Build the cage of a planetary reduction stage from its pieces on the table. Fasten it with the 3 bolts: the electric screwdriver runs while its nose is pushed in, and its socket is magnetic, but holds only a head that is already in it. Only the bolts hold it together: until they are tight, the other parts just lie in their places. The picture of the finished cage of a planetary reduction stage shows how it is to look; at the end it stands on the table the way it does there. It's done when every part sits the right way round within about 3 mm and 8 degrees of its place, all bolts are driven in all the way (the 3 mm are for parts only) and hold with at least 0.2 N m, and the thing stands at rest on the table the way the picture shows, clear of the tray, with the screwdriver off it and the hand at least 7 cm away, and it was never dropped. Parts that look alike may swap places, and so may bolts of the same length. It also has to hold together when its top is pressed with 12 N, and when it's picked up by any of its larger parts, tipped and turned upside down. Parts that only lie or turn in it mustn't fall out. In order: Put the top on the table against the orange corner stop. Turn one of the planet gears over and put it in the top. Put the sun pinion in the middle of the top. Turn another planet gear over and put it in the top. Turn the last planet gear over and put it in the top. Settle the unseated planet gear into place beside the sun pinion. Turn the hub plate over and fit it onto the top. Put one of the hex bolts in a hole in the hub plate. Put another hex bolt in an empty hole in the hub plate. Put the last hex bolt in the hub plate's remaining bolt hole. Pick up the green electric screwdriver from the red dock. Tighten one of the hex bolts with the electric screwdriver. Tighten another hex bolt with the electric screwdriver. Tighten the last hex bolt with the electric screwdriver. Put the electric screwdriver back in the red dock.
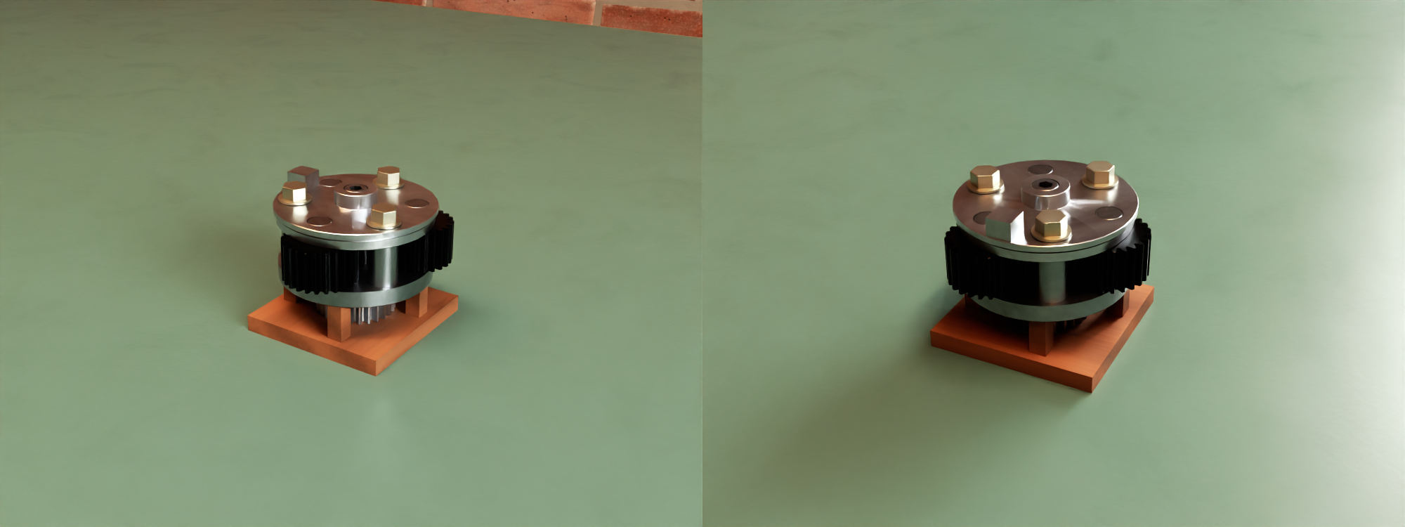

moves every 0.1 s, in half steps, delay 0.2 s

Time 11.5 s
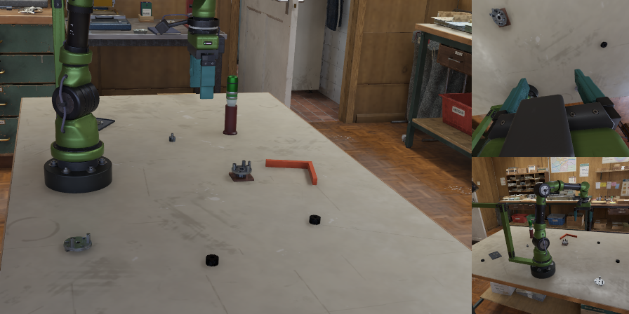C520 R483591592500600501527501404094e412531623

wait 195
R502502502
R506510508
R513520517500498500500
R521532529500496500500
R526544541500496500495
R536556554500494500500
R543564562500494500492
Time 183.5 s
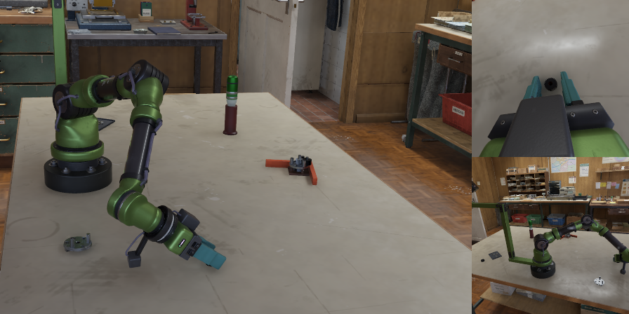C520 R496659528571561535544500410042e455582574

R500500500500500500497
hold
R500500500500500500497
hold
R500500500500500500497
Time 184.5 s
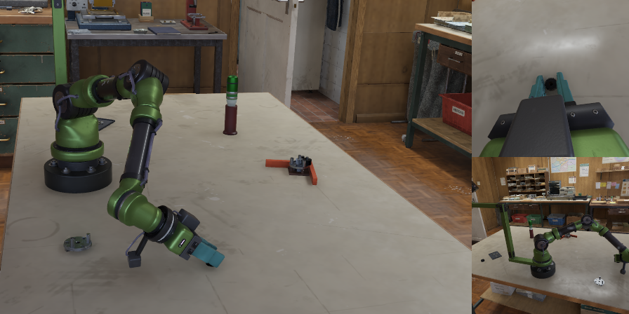C520 R496659528571561535544500410025e455582574

R500500500500500500497
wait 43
R500496500
R500484500
R504470506502502502500
R513460517504506510500
R527458531507508518500
R542470554509512528500e543470572
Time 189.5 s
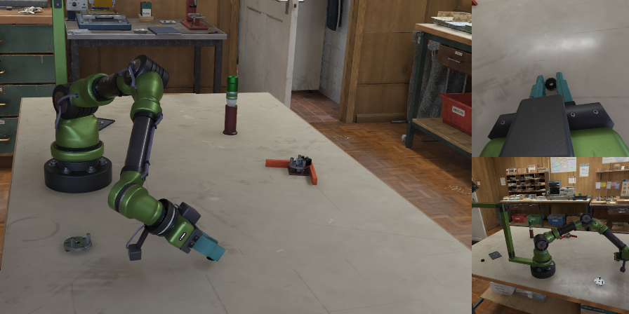C520 R497655529570562535543501410025e455580575

R551486570510514539500
R556496581508516542500
R554502585506514544500
R550502586502512544500e544506598
R544504584498510544500
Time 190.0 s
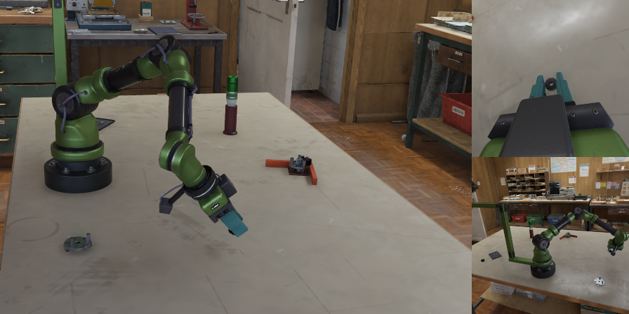C520 R509649546552579532528520406025e465573595

R538504584496510544500
R532502584494510544500
R528502585492510544500
R526502587492510544500e519534571
R522500589490512544500
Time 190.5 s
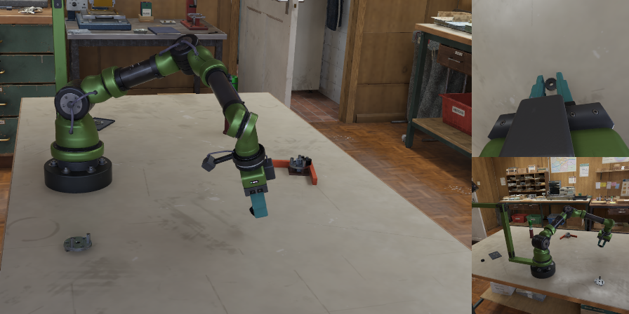C520 R520650569519595526510525404025e474575619

R518500591488514543500
R514502595486516541500
R510504597484516539500
R504506592484518535500e504538542
R502512580487516529500
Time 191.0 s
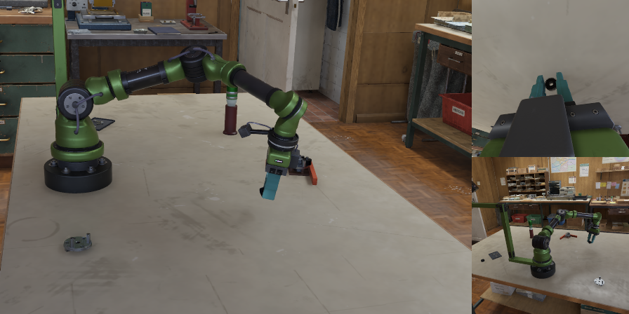C520 R525651594483597515489513401025e478584635

R501522560491512522500
R500530540495508512500
R497536518498504506500
R498534506500502502500
R500524500
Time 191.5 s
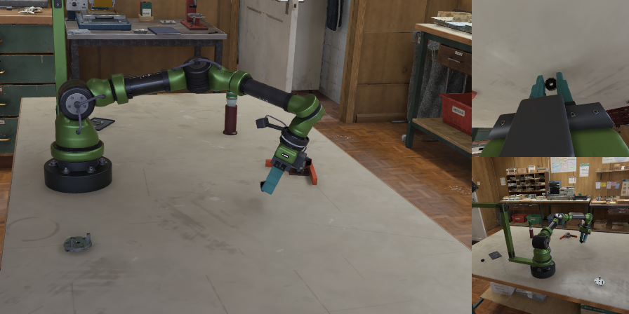C520 R525656610464593509477500403025e479593643

R500512500
R500506500
R500502500500500500507
hold
hold
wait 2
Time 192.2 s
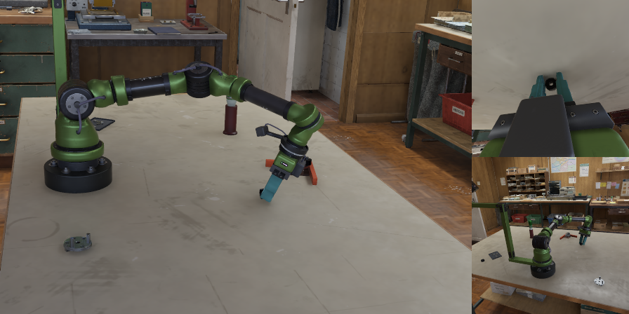C520 R525660611464593509476500403025e479596643

hold
hold
hold
hold
hold
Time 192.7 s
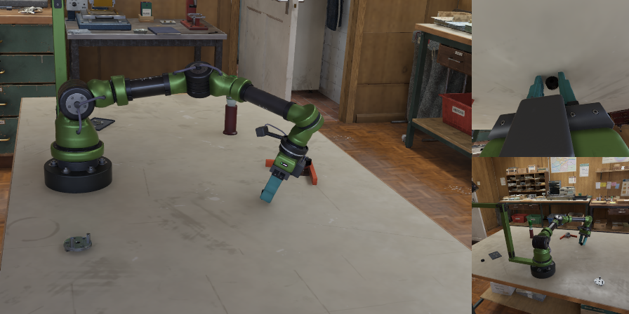C520 R525661611464593509476500403032e479596643

hold
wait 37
R500500500498500496500
R502500500498500490500
R502500500497500480500e486492545
R502500498493500470500
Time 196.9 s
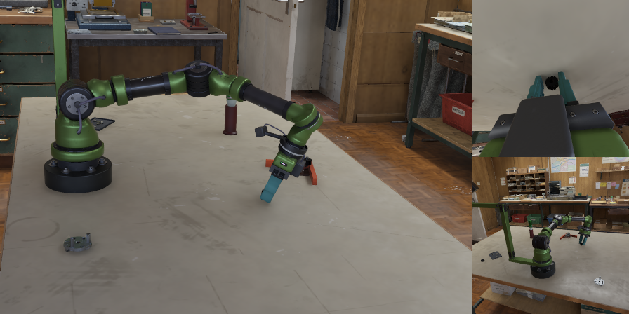C520 R525661611466594509476500403032e479595644

R502498500490500461500
R504496500488500455500
R504496500488500453500
R502496498488500453500e459500572
R502496500488500451500
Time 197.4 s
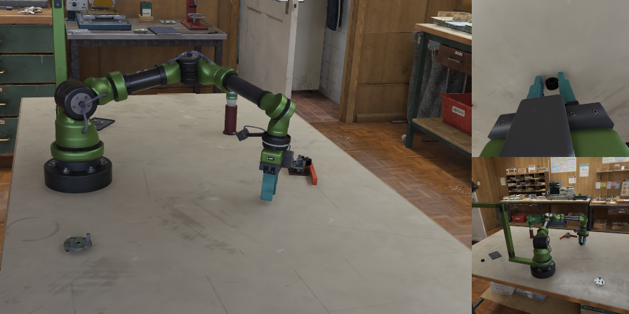C520 R526660610498600501476501403032e472592661

R502496500488500451500
R502494500488500453500e459518556
R502494500488500453500
R502494500488500451500
R502496500490500452500e462552544
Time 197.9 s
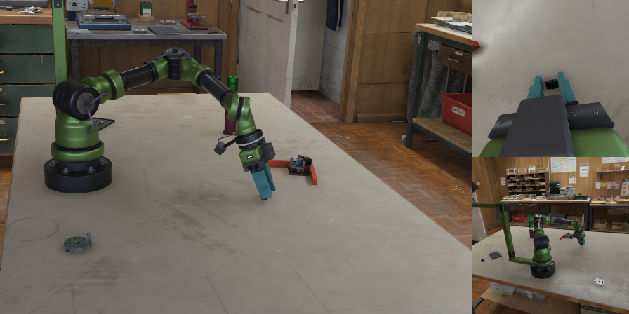C520 R527658610541591490476500403032e461593678

R500496500490500457500
R500496500492500464500
R500496502493500472500
R502496502497500482500
R502498500498500490500
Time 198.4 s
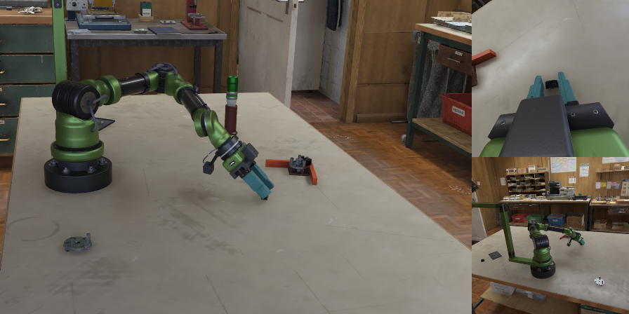C520 R526657610572567482476500403032e452606689

R500498500498500494468
hold
R500500500
hold
hold
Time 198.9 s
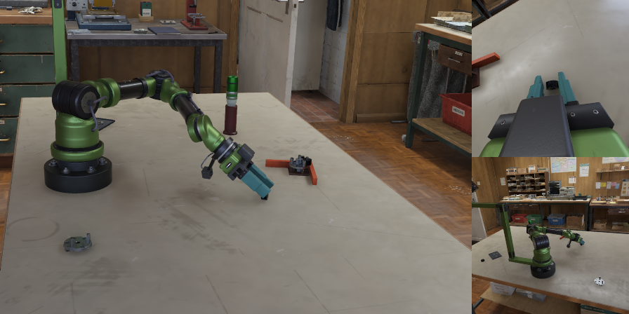C520 R526656610577561481476500403032e449612691

hold
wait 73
R500494500502500500500
R498484502
R502476504508506498500
R506474508518512501500
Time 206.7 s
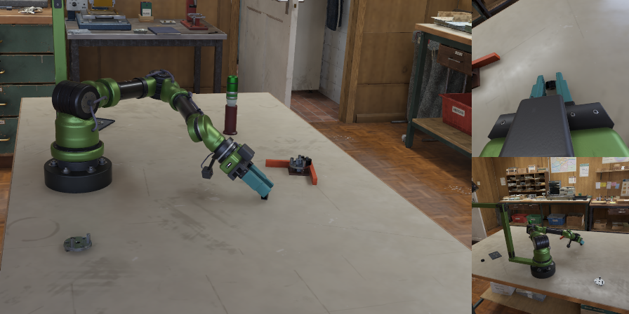C520 R526656610577561482476500403024e449611690

R509478514528516503500
R509484518536520504500
R511490521540522504500
R511492523542522506500
R511494523542522506500
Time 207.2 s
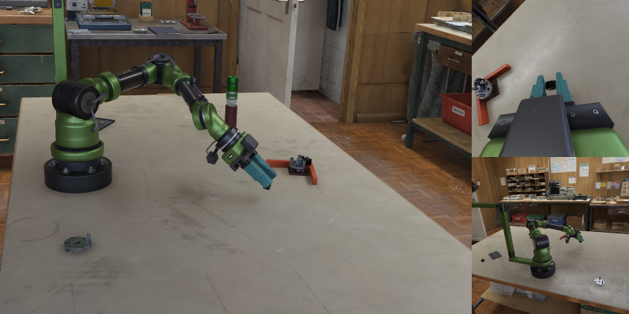C520 R528651613574565485465519408024e450598689

R513496525540520506500
R513498527540518506500
R513498529540518504500e509472480
R515498529536516506500
R515500527534512510500
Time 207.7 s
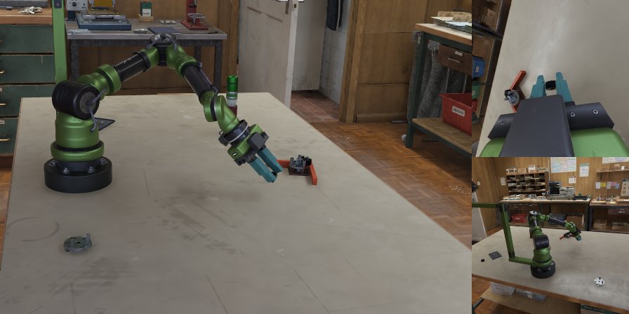C520 R531649619569572498448548430024e452584683

R515498529532510511500
R515498529529510513500
R515498529529510515500
R513500529529508515500
R513500531527508517500
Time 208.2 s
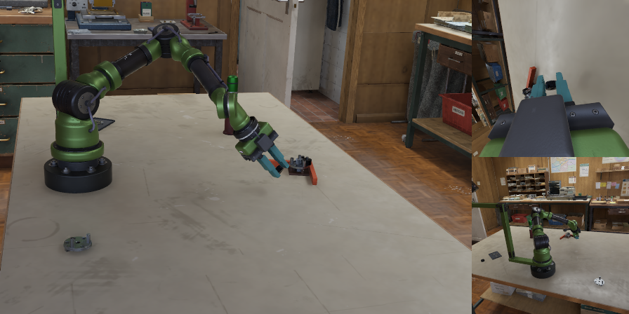C520 R535649627563577513435561454024e455577677

R513498531527510517500
R513498531527512519500
R513498531527512519500e517504483
R513500531527514521500
R513500529527516523500
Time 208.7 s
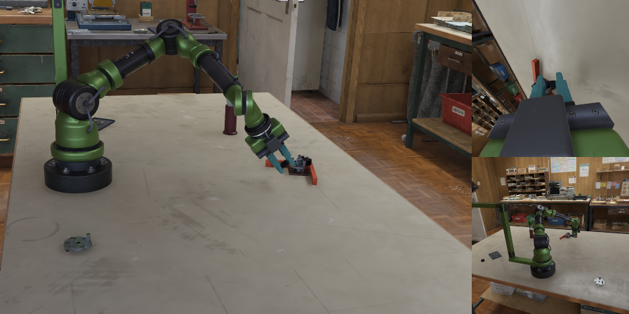C520 R539649635552580529422559477024e459574671

R513498529527518525500
R511500529525520529500
R511500529525524531500
R511500529525526529500
R511500527527528529500
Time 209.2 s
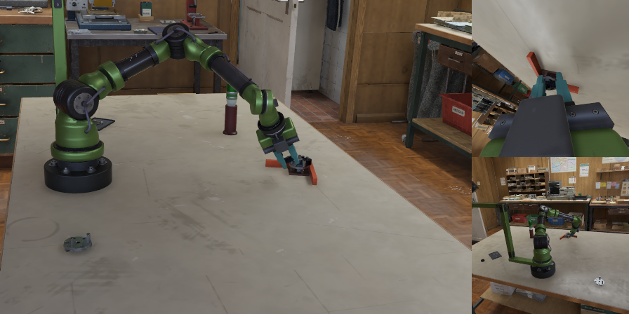C520 R542649643539582542409541503024e463576666

R511500529527528529500e517520489
R511500527525526527500
R509502522519522523500
R505504514513516517500
R504508508508508510500
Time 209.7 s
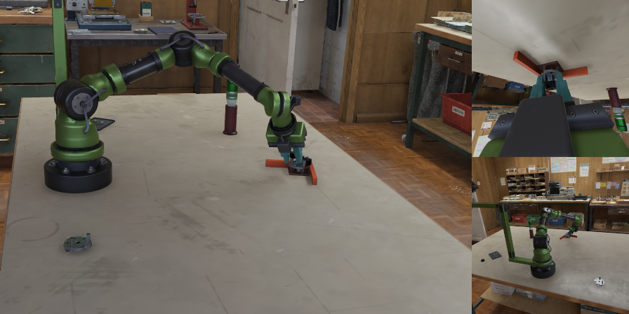C520 R545649651528580553406511533024e468581663

R502508504504504504500
hold
hold
hold
hold
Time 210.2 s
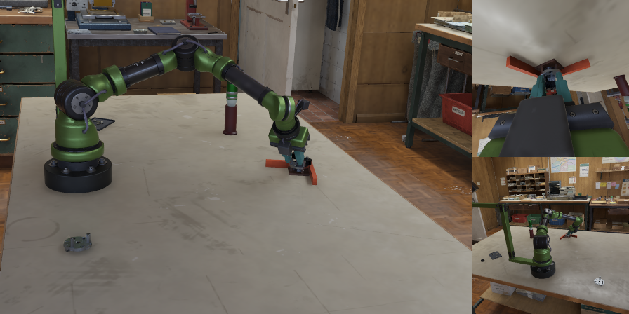C520 R546651653526578557409500541024e469583661

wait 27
R500504500
R498514500e502498496
R498520502
R498514502e500496494
hold
hold
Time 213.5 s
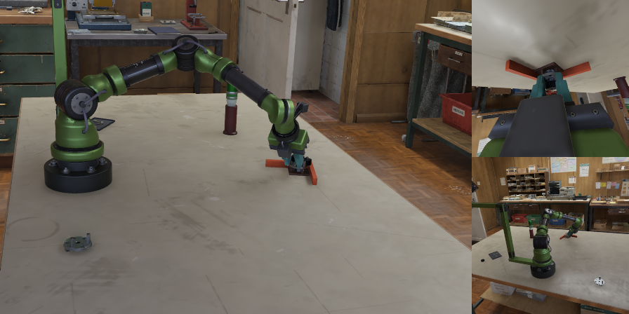C520 R546653653526578557409501541024e469583661

hold
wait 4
R500504502
R502512504
R504518504
R504512502
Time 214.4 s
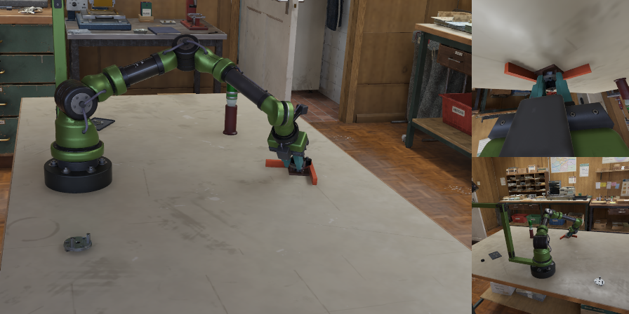C520 R546655654525578556409500541024e470583661

hold
hold
hold
hold
hold
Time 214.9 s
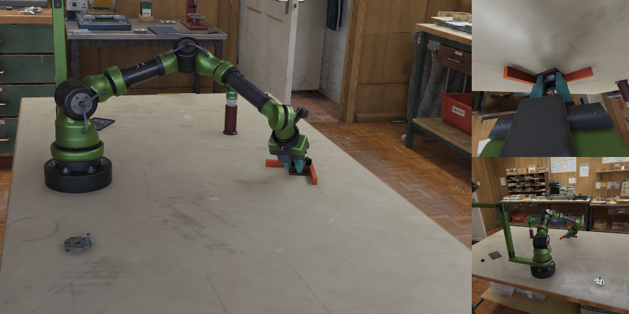C520 R546656654526578556409501541024e470584661

hold
hold
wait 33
R498498500500502500500
R498490498
R496482494498504504500
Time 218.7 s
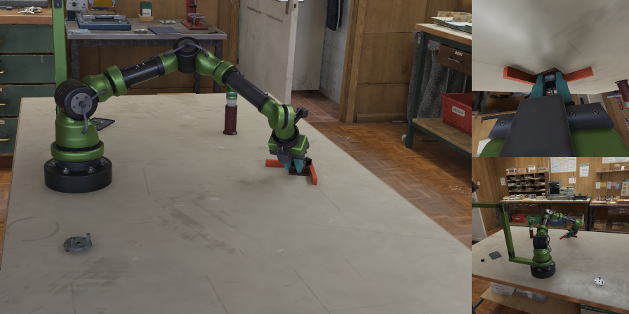C520 R546656654525578556409501541024e470584661

R491482488496512508500
R487486479491522512500
R483494469487530517500
R480500461485536519500
R476506457481542519500e480510537
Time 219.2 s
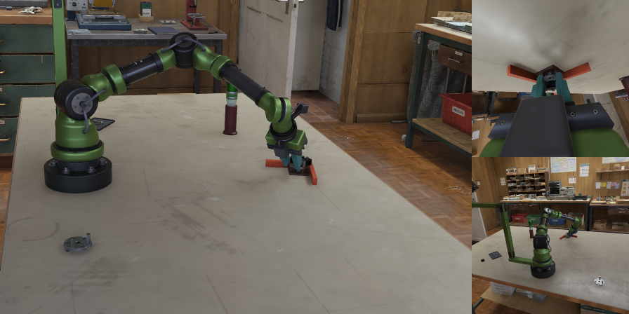C520 R544653651527582551413498549024e468581663

R472510457479544517500
R472510457479544515500
R476508457481542511500
R480512465486536509500
R485516475490526506500
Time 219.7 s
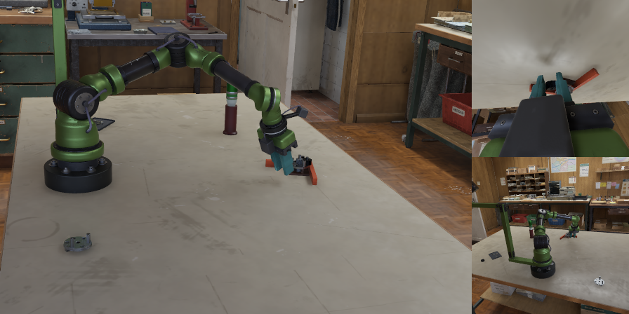C520 R538654640527592527438496579024e463583672

R491522486494514504500e497528514
R496524494496506502500
R500520498
R500512500
hold
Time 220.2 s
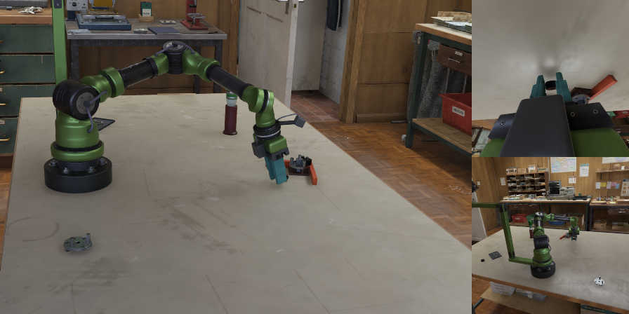C520 R534659634527596513456500590024e461589677

R500502500500500500515
R500502500500500500509
hold
hold
hold
